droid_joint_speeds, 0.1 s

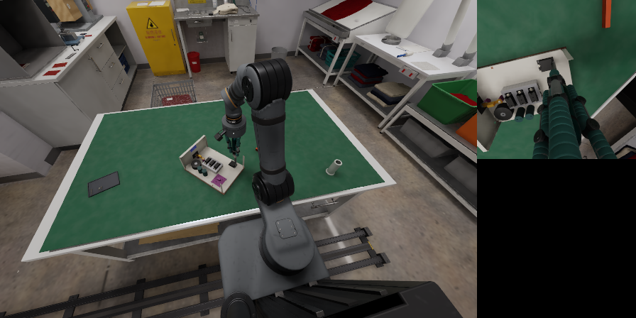R joints 1 -12 16 118 -15 53 14, 516 56 157, 0 -1 -100, -28 -96 1, 30. Torso joints 707. Base. Camera 12 153 773, 58 -13 -80, -22 -98 0

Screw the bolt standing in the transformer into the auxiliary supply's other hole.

[0.00, 0.00, 0.00, 0.01, 0.00, -0.01, 0.00, 0.99, 0.000, 0.000, 0.000, 0.00]
